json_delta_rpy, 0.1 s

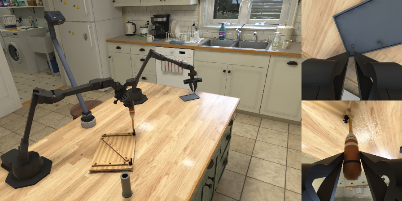R 359 28 211, 26 43 -86, -85 53 0, 31. L 466 765 37, 11 4 -99, -86 -49 -12, 9. Camera 1051 -849 784, -48 76 -44, 86 51 -5

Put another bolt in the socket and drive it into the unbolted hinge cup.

{"right": {"grip": 0.40}, "left": {"position": {"x": -0.5, "y": 0.3, "z": -1.8}, "rotation": {"roll": 0.2, "pitch": 0.0, "yaw": 0.0}}}
